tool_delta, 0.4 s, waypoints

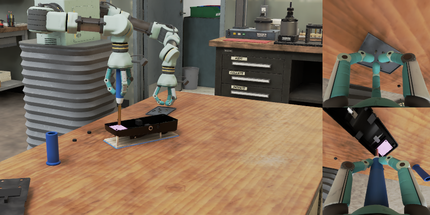R -150 385 1682, -1 100 -1, -66 -1 -75, 22, tips 0 -17 145, 18 5 145, -16 15 145. L 23 550 2111, -7 99 -12, 66 -4 -75, 12, tips 0 14 132, 12 -7 133, -12 -7 132. Base. Camera 576, 0 26 97, 100 0 0

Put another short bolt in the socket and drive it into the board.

R500504489501500500486t500523486i466488477m529478478 L499502500500500500500t500500500i500500500m501501500 B500500500
